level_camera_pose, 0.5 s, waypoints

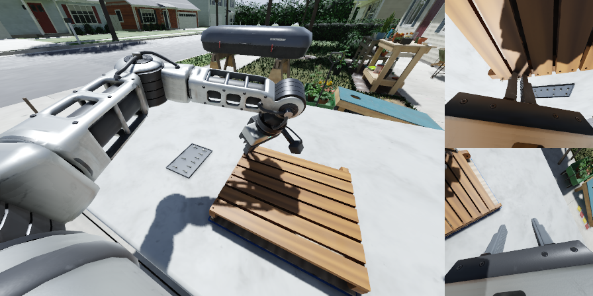R 428 80 197, 3 79 61, 66 -48 58, 52. L 85 311 363, -22 92 34, -84 0 -54, 8. Base. Head 28 40. Camera 381, 0 64 76, 100 0 0
R607520299503579561566452558052 L521578341478592534416500446008 B500500500 E500500

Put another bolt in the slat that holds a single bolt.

L514573344490596525419507441012 E499500
